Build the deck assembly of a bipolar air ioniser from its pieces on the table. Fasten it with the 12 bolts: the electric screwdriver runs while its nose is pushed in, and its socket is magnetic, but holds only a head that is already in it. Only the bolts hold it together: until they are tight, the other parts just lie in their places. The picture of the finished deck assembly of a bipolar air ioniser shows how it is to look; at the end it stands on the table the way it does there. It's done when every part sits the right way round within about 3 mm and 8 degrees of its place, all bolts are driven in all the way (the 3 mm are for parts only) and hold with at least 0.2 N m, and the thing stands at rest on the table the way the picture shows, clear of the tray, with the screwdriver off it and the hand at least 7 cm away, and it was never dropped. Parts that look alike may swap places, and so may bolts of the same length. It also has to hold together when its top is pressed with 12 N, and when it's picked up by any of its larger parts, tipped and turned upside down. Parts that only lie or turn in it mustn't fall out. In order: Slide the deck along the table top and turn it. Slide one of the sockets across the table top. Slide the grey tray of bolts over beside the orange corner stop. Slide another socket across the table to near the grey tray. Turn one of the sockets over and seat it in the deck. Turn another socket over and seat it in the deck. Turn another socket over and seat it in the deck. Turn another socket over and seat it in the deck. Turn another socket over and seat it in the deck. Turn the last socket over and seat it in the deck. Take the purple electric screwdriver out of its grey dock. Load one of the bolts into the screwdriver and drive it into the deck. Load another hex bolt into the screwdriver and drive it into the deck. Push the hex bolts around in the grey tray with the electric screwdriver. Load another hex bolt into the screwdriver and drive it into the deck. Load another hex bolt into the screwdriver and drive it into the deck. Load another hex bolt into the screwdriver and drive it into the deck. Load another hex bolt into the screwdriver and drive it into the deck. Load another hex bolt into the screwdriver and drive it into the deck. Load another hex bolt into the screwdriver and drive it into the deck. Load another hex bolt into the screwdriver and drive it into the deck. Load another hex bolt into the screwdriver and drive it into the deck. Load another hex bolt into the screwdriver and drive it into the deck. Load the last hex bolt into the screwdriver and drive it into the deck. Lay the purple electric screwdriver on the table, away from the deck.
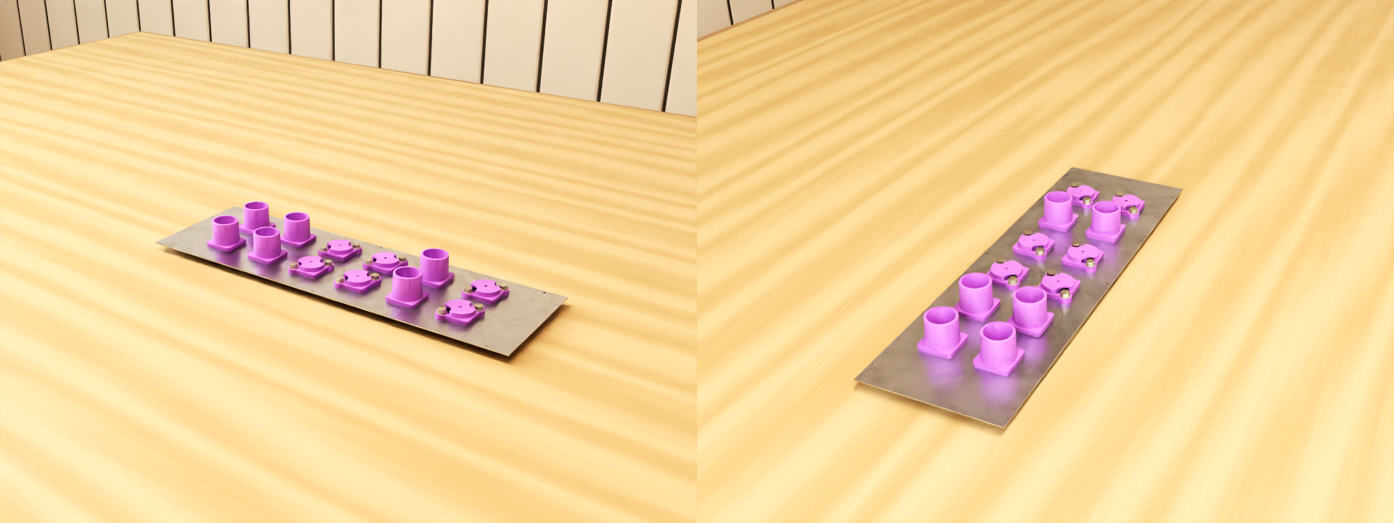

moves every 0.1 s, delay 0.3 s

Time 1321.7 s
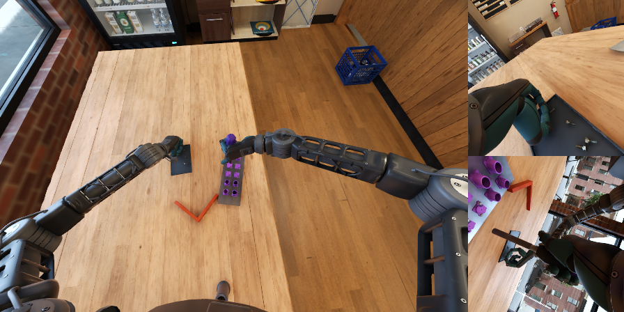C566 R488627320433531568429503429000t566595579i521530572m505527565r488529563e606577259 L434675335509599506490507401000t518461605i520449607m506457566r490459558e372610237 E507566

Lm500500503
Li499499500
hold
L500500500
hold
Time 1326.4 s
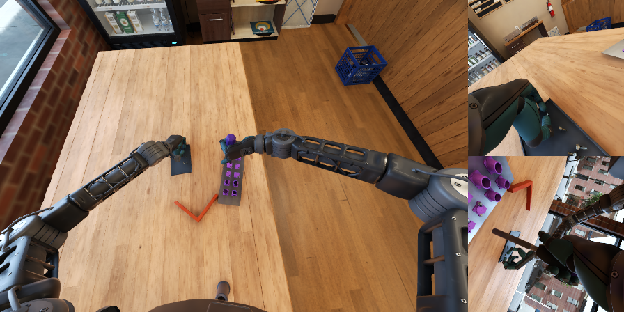C566 R488627320433531568429503429000t566595579i521530572m505527565r488529563e606577259 L438675335510600503487504401003t518466606i518440608m506457574r490460566e373611239 E507566

L500500500
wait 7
L500501500i500499501
L499502500t500495500i500504500
hold
Li501505500
L500502499i501505500
Lt500499500i501505500
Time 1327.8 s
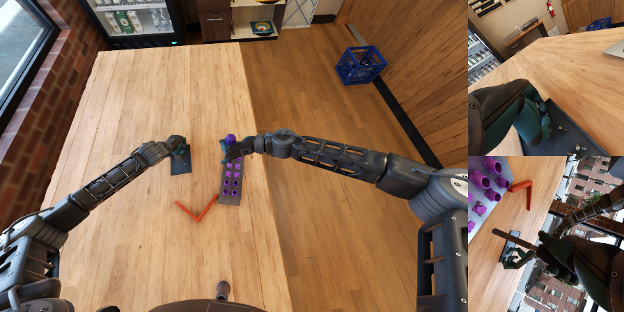C566 R488627320433531568429503429000t566595579i521530572m505527565r488529563e606577259 L438675335510599503487505401000t518464606i518442608m506457574r490460566e374611239 E507566

L501502498499501500500t500503500i500503500
Lt500499499i500503499m500500499r500500499
L500502499t501496497i501505497m500500497r500500497
L500500500500500500500t501494497m500500497
Li501504498m500500497r500500497
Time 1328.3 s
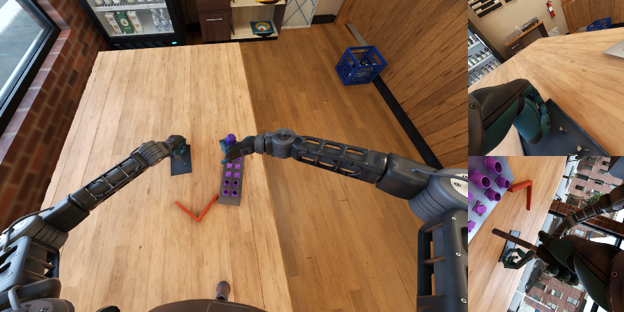C566 R490629326433531568430503429000t566595579i521530572m505527565r488529563e608579265 L440677341510599503487504401000t518463606i519447608m506457574r490460566e376613245 E507566

Lt500495498m500500497r500500497
Lm500500497r500500497
Lt500496498m500500497r500500497
Li500505497m500500497r500499497
Lm500500497r500499497
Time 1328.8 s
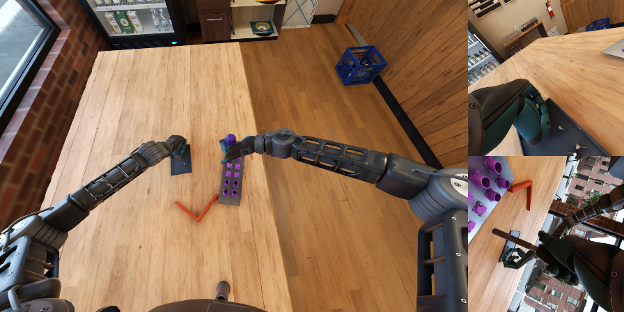C566 R488627320433531568429503429000t566595579i521530572m505527565r488529563e606577259 L438675335510599503486504401000t518461606i520448608m506457569r490460561e374611239 E507566

Lm500500497
Lr500499498
Lm500499498
Lr500499499
Lm500499499r500499500
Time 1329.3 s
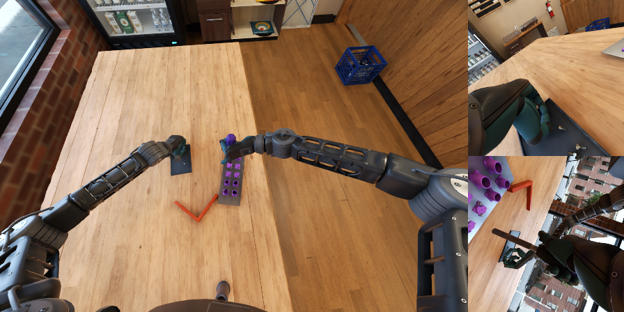C566 R488627320433531568429503429000t566595579i521530572m505527565r488529563e606577259 L438675335510599503486504401000t518461606i519448607m506457564r490458556e373611239 E507566

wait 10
L500494500500501499500
L500482499499503498500
L499477498497508496500
L498483494495515493500
L498489491493519490500
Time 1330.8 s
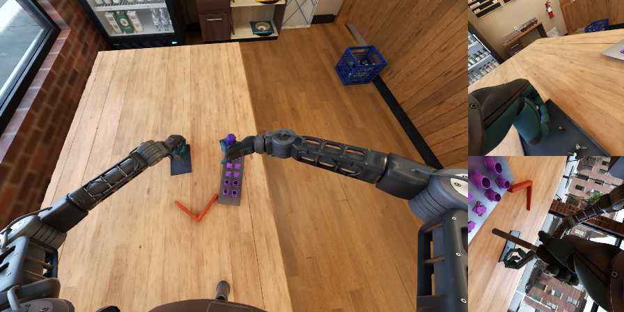C566 R488627320433531568429503429000t566595579i521530572m505527565r488529563e606577259 L438671334512599501483504402000t518461606i519448607m506455563r490457556e372609239 E507566

L498492491493520489500
L498493492492519488500
L498494492491519488500
R495495500501500502500 L499494491490518488500
R484486498503499507500 L500494490488516487500
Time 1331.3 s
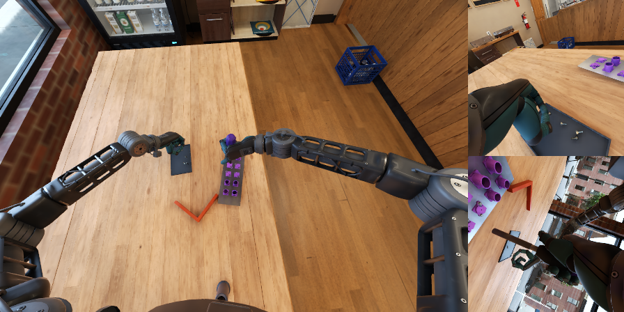C566 R488627320433531568429503429000t566595579i521530572m505527565r488529563e606577259 L438666329526595484454498411000t518461606i519449607m506455563r490457556e367600241 E507566

R473481496504498511500 L500494491485513487500
R466481496505498513500 L499495491482511487500
R462485496506499514500 L499495492481509488500
R459492495506499514500 L500496492480506489500
R457498494506498514500 L500498492479504491500
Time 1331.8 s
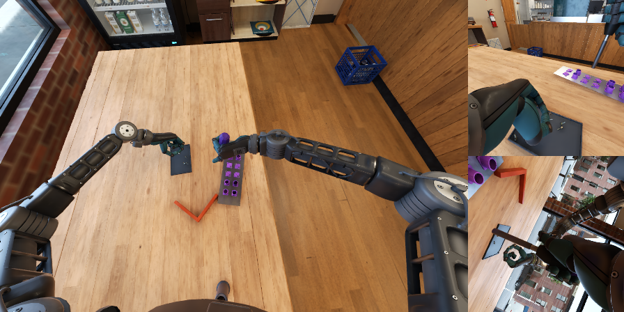C566 R477619319428516568431497428000t566595579i521530572m505527565r488529563e602587259 L438662323539580453430492429000t518461606i519449607m506455563r490457556e373605246 E507566

R455501495506498514500 L499500492478502492500
R457503496505499512500 L499501492477501492500
R463506497503499508500 L499501492477501492500
R473507499501500505500 L500501492478501493500
R481508502 L501501493480501493500
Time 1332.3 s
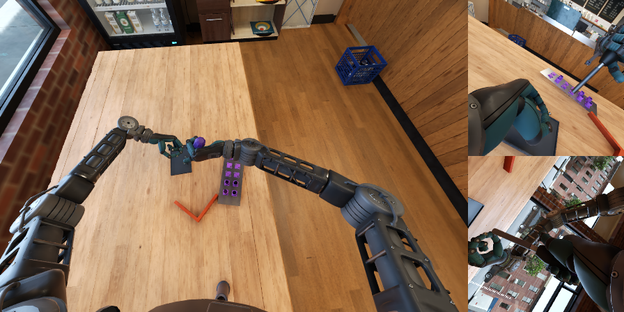C566 R454617317425490566435488425000t566595579i521530572m505527565r488529563e582610258 L438660317547547425423479439000t518461606i519449607m506455563r490457556e383610255 E507566

R488506502500500500500 L501501494485501495500
R494503501 L500500497493501498500
hold
L500500500500500500500
L500500500
